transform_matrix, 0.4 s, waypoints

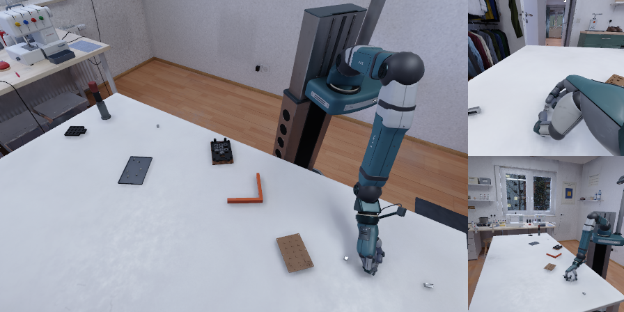R 638 -282 3, 59 22 -77, 35 -94 0, 12, tips 17 28 107, 17 66 108, 7 43 74. Base. Camera 709 -822 780, -63 31 -71, 43 90 2
matrix: 0.723 0.354 0.594 0.638 0.275 -0.935 0.223 -0.282 0.634 0.003 -0.773 0.003; gripper: 0.012; thumb: 0.017 0.028 0.107; index: 0.017 0.066 0.108; middle: 0.007 0.043 0.074
base: 0.000 0.000 0.000

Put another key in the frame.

matrix: 0.748 0.446 0.491 0.638 0.385 -0.895 0.227 -0.277 0.541 0.019 -0.841 0.014; thumb: 0.017 0.028 0.106; index: 0.018 0.066 0.108; middle: 0.007 0.044 0.074
